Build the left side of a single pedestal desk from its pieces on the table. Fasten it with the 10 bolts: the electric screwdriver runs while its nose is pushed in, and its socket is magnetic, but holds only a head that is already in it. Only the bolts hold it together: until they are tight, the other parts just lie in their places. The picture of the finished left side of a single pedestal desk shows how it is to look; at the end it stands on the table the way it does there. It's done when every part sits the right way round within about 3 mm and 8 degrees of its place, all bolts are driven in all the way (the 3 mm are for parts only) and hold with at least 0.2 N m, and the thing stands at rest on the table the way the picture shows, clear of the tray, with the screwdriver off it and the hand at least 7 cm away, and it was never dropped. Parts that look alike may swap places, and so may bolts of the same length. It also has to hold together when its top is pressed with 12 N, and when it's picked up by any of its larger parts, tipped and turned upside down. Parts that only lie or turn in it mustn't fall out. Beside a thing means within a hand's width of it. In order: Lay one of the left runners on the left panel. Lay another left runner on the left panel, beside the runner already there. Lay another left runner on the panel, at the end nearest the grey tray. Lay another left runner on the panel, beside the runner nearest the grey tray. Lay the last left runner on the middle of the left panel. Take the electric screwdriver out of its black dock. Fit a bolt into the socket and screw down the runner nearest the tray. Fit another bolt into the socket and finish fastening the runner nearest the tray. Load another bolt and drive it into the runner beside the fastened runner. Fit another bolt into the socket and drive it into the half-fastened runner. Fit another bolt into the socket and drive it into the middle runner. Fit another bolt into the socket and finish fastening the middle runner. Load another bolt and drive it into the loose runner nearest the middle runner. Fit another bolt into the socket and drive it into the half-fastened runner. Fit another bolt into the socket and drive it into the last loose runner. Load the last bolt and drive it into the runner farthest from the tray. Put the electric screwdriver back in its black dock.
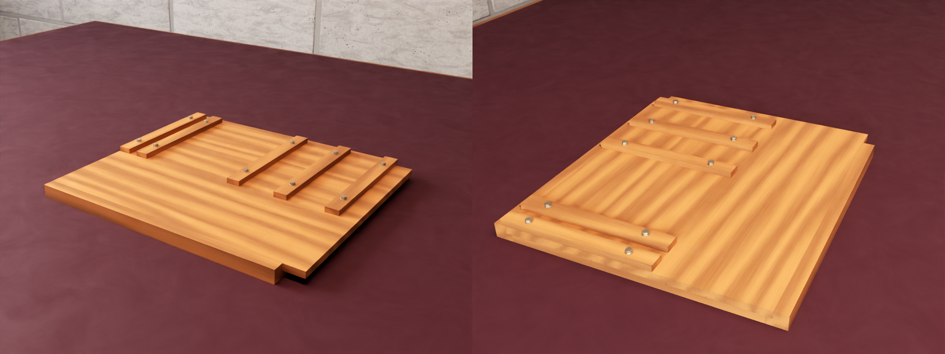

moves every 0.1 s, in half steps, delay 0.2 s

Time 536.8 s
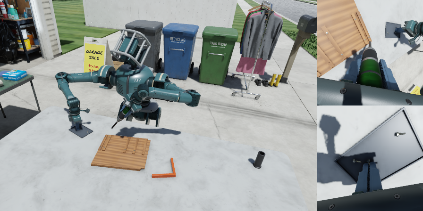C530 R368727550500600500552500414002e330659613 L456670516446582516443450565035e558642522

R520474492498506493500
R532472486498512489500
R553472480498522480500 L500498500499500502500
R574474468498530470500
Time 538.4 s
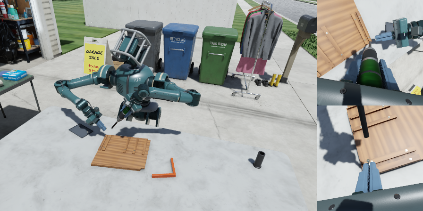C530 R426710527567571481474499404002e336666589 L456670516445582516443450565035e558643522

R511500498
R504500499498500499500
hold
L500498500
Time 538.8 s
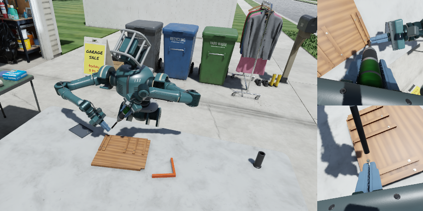C530 R431709525569570481472501404002e337666586 L456670516445582516443450565035e558642522

hold
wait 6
R503498499
R505496498
R505494498
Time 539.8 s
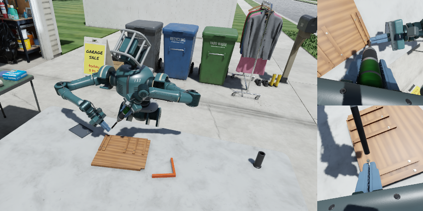C530 R431709525569570480472500404002e337666586 L456670516445582516443450565035e558642522

R505492498
R505490498
R504492499
R504494499
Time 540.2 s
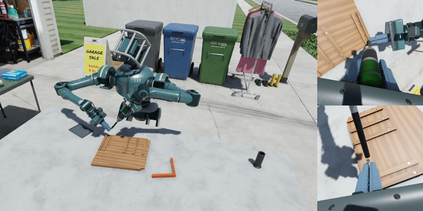C530 R432707524569570480472500404002e338666585 L456670516445582516443450565035e558642522

R504496499
R504496499 L500498500504494499500
R504496499 L500498500510486497500
L499498502521470494500
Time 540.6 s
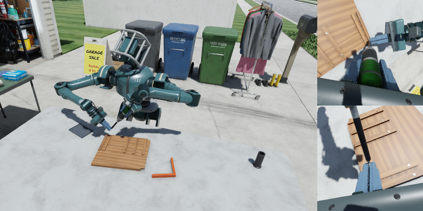C530 R433706524569570480472500404002e338665584 L456670516445582516442449564035e558642522

R502496501 L499500502532452492500
L500502500539442490500
L500502500542438489500e504484506
L500500500542438489500
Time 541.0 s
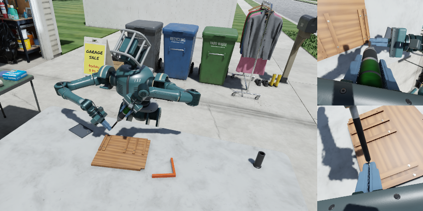C530 R433706524569570481472500404002e338665584 L456670516445582516424443531035e558641522

L500500500542438489500
L500502500542438489500
R503496499 L499500502542438489500
L499500502537444490500
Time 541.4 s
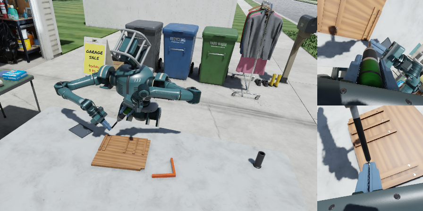C530 R433706524569570480472500404002e338665584 L457670516445582516417449477035e559638523

L499500502532452492500e502486505
R503496499 L498502499520468496500
L498500499509486499500
hold
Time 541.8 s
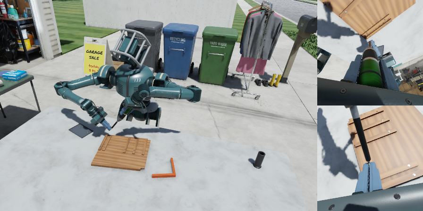C530 R433706524569570480472500404001e338665584 L457670516445582516429464440035e559636524

hold
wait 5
L497500501495508502500
L497500501490516505500
L497500501478534507500
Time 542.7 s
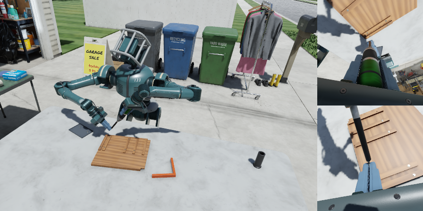C530 R433706524569570480472500404002e338665584 L457670516445582516429465438035e559636524

L500502500464550511500
L500502500458560513500
R502496501501500498500 L497502501458564513500e497510497
L497502501458564513500
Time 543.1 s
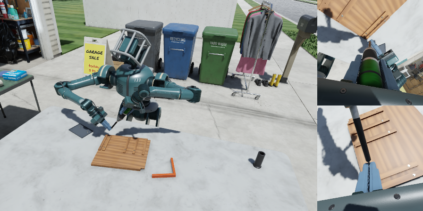C530 R433706524569570480472500404002e338665584 L457670516445582516419452467035e559638523

L497500501458564513500
L498500499456564512500
L497502501458564513500
L497502501460558512500
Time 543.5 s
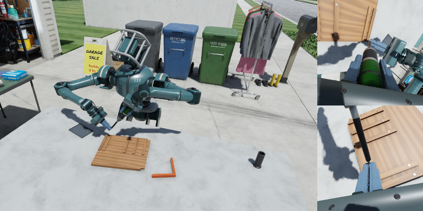C530 R433706524569570481472501404002e338665584 L457670516445582516421443521035e558641522

L497500501467548510500e497504497
L497500501479532506500
R503496499
hold
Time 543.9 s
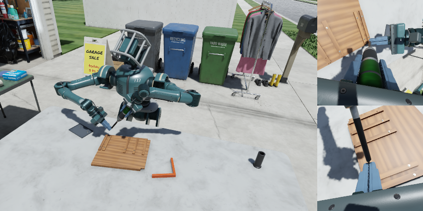C530 R433706524569570481472501404001e338665584 L456670516445582516441448562035e558642522

hold
hold
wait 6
R500498500
R497500501
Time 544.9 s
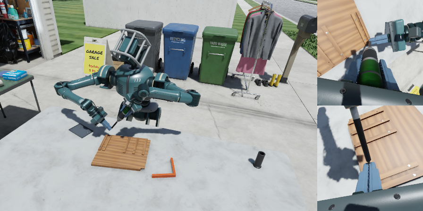C530 R433706524569570481472501404001e338665584 L456670516445582516443449565035e558642522

R496504501
R492510499 L500500500
R487514495
R485514488
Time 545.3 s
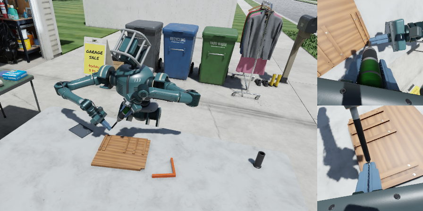C530 R432707524569570481472501404001e338665585 L456670516446582516443450565035e558642521

R484512478
R486512468
R489510464
R490506467
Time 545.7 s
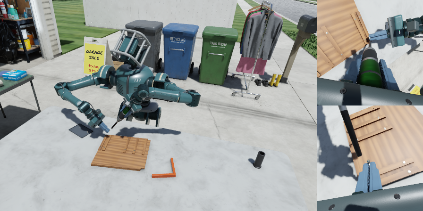C530 R429709520569570481472501404001e339667584 L456670516446582516443450565035e558642521

R491502476 L499498502
R494500485
R496500492
hold
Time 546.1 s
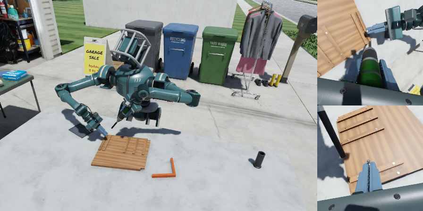C530 R427710514569570481472501404001e340668581 L456670516445582516443450565035e558642521

hold
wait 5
R501498504
R503498510
R506498519
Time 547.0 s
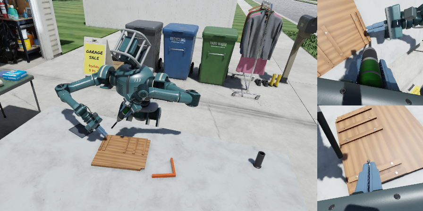C530 R427710514569570481472501404001e340668582 L456670516445582516443450565035e558642521

R510498531
R513496536
R512496538
R510496531
